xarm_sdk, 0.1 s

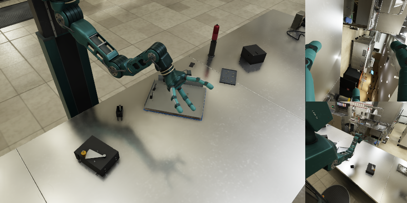R 776 136 288, 95 -3 -31, 28 -37 89, 148, tips 0 -84 152, 73 42 153, -73 42 153. Base. Camera 1175 -422 932, -55 47 -69, 66 75 0
arm.set_servo_cartesian([775.8, 135.8, 288.0, 109.4, -20.1, 81.3])
arm.set_gripper_position(850)
arm.move_thumb(0.0, -84.5, 152.3)
arm.move_index(72.9, 42.1, 152.7)
arm.move_middle(-72.6, 41.9, 152.7)
base.move(0.0, 0.0, 0.0)

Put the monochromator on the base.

arm.set_servo_cartesian([780.9, 114.5, 300.2, 104.2, -7.5, 93.6])
arm.move_thumb(0.0, -83.9, 152.1)
arm.move_index(73.1, 42.3, 152.6)
arm.move_middle(-72.8, 42.1, 152.6)
